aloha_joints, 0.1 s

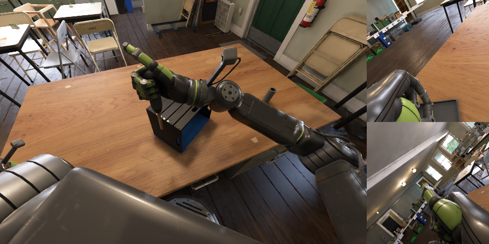R joints 67 10 -71 108 136 -20 26, 246 212 430, -83 55 9, 56 81 16, 0, tips 64 95 80, 22 34 62, 5 32 58, -11 29 54, -28 42 70. L joints -31 13 77 103 17 -61 38, 33 717 38, 17 19 -97, 13 -98 -17, 0, tips 17 -39 106, 19 -51 108, 6 -44 68, -10 -42 60, -21 -40 55. Torso joints 408. Base. Camera 89 28 608, 56 20 -80, 35 -94 0
[-0.544, 0.233, 1.352, 1.805, 0.301, -1.065, 0.661, 0.00, 0.017, -0.039, 0.106, 0.019, -0.051, 0.108, 0.006, -0.044, 0.068, -0.010, -0.042, 0.060, -0.021, -0.040, 0.055, 1.166, 0.182, -1.244, 1.887, 2.366, -0.354, 0.458, 0.00, 0.064, 0.095, 0.080, 0.022, 0.034, 0.062, 0.005, 0.032, 0.058, -0.011, 0.029, 0.054, -0.028, 0.042, 0.070, 0.408, 0.000, 0.000, 0.000]

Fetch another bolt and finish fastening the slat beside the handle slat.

[-0.550, 0.256, 1.336, 1.867, 0.369, -1.146, 0.649, 0.00, 0.018, -0.041, 0.105, 0.020, -0.049, 0.107, 0.006, -0.044, 0.068, -0.010, -0.042, 0.060, -0.021, -0.040, 0.055, 1.170, 0.183, -1.244, 1.886, 2.366, -0.355, 0.459, 0.00, 0.064, 0.095, 0.080, 0.022, 0.036, 0.062, 0.005, 0.035, 0.056, -0.012, 0.032, 0.050, -0.028, 0.042, 0.069, 0.408, 0.000, 0.000, 0.000]
